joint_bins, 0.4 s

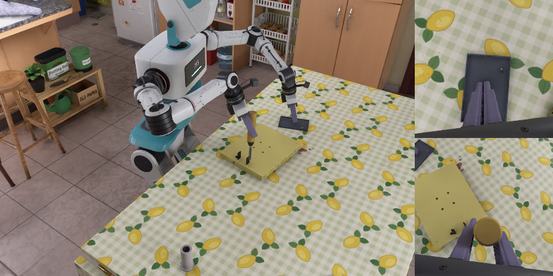R joints 109 53 -94 124 -90 75 -138, 450 -148 250, 35 20 -91, 50 -86 0, 31. L joints 81 52 -100 94 69 -67 67, 538 319 27, 24 9 -97, 33 -94 0, 2. Torso joints 336. Base. Camera 769 -1335 1153, -32 73 -61, 92 39 -2

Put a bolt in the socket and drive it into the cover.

128 128 128 128 128 128 128 0 128 128 128 129 128 127 128 0 128 128 128 128
